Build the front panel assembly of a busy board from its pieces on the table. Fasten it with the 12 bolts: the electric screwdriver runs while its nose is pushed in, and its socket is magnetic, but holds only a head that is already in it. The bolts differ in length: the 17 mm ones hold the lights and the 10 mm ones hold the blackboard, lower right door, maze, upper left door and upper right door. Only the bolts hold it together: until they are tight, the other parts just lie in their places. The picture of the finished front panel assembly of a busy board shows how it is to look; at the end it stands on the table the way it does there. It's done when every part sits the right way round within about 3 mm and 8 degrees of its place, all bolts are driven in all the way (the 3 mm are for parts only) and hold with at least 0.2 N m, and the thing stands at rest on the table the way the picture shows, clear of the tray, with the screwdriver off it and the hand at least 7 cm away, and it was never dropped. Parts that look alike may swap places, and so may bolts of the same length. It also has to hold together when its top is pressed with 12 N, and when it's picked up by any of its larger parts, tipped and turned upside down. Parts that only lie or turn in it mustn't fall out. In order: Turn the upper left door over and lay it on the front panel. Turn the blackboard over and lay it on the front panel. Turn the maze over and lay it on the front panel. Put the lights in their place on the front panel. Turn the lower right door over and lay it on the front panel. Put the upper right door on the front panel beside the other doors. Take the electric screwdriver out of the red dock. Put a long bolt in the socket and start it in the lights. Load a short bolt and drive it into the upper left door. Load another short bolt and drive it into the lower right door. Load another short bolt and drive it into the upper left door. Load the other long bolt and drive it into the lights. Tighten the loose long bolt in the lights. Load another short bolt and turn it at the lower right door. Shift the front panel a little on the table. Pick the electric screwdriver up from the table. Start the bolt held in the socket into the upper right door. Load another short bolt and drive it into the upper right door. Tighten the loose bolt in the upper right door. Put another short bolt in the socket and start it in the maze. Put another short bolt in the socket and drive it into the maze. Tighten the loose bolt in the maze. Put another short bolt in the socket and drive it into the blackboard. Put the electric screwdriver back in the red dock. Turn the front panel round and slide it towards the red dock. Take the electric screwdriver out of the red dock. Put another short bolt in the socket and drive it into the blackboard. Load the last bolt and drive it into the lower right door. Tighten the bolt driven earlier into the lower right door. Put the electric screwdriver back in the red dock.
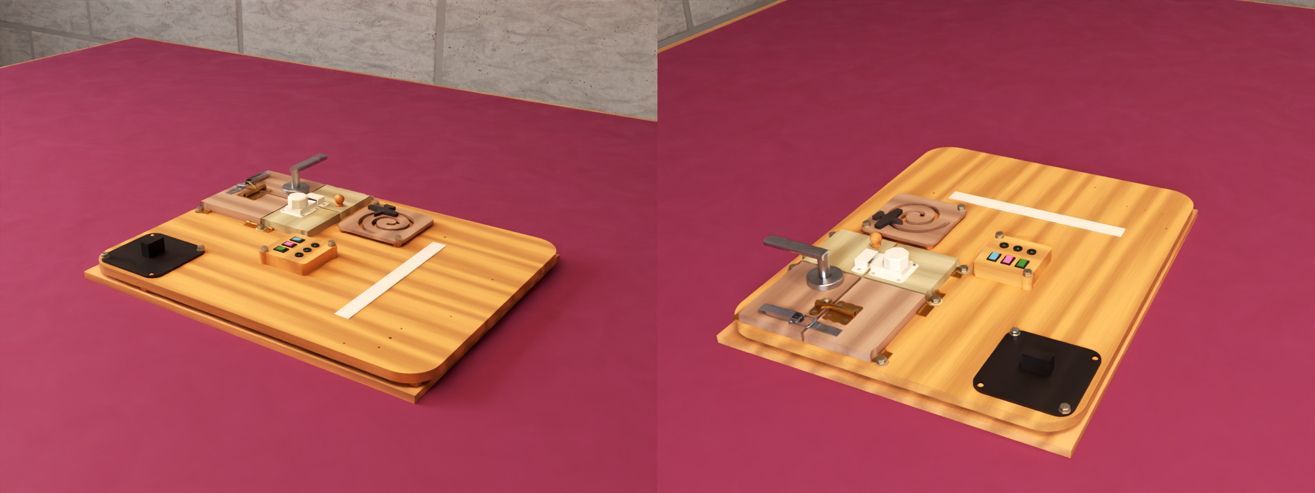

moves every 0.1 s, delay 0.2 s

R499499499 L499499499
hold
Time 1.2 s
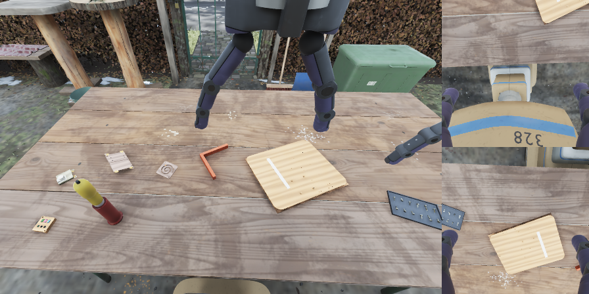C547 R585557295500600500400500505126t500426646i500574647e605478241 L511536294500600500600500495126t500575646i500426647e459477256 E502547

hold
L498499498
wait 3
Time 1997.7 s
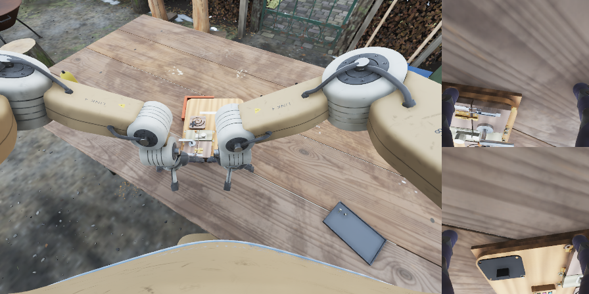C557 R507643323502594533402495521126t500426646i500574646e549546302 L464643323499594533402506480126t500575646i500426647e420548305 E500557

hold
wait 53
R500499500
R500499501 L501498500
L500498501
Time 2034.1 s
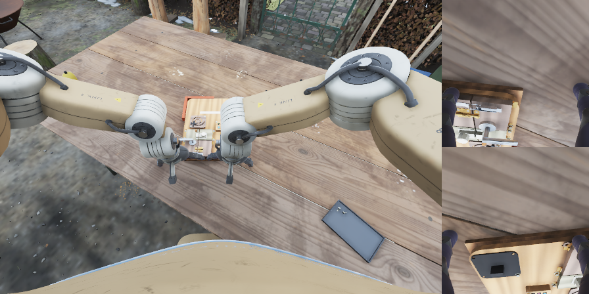C557 R506643329500595532401495515126t500426646i500574647e550546304 L463643329501595532401506487126t500575646i500426648e418547307 E500557

hold
Ri500508496 Li500496498
hold
hold
Li500497498
hold
Li500497498
L499499512
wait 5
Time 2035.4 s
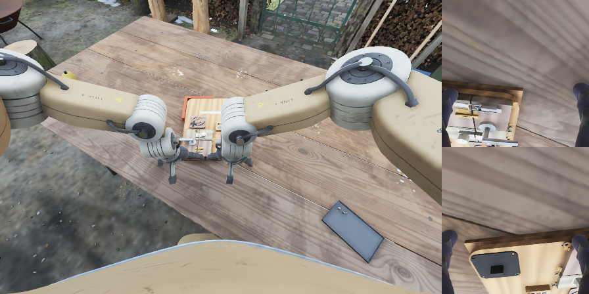C557 R506644329500595532401495515126t500426646i500574647e551546304 L463643329501595532401505487126t500575646i500426646e418547307 E500557

hold
hold
Li500498500
hold
hold
hold
Ri500508496
hold
hold
hold
hold
hold
Li500498499
Ri500508497
hold
hold
hold
Ri500507497
hold
hold
hold
hold
hold
hold
hold
hold
hold
Li500499500
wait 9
R501499514
R502499514 L499499514i500498499
R502499515 L498499514
R502499516 L498499515
hold
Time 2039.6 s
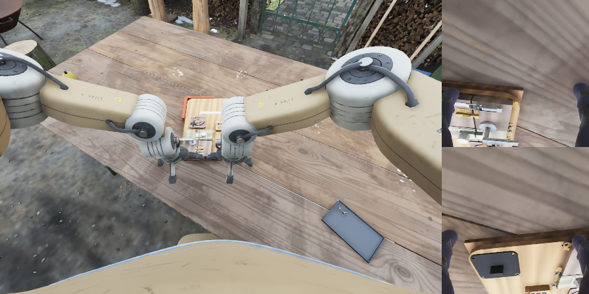C557 R506644329499595532401495514126t500426646i500574646e551546305 L463643329501595532401505488126t500575646i500426647e418547307 E500557

hold
hold
Li500499500
hold
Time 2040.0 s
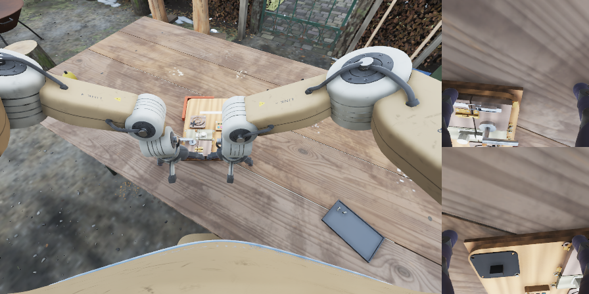C557 R506644329499595532401495513126t500426646i500574646e551546305 L463643330501595532401505488126t500575646i500425646e418547307 E500557

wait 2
Ri500507498
hold
Li500500499
Ri500507497
hold
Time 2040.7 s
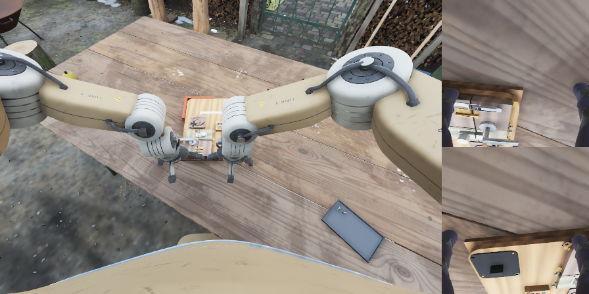C557 R506644329499595532401495513126t500426646i500574647e551546305 L463643330501595532401505488126t500575646i500426647e418547307 E500557

Ri500507496
Li500500501
hold
hold
hold
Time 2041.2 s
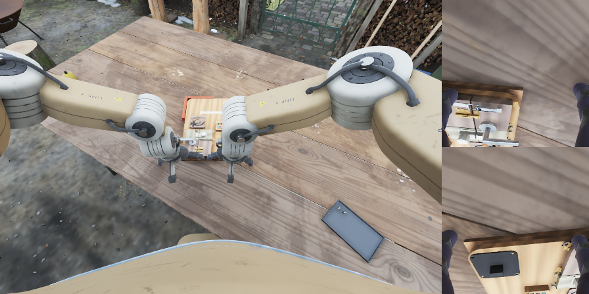C557 R506644329499595532401494513126t500426646i500574647e551546305 L463643330501595532401505488126t500575646i500426646e418547307 E500557

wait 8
Ri500506497
Li500501501
hold
hold
hold
hold
hold
hold
Li500500499
hold
hold
Ri500506498
hold
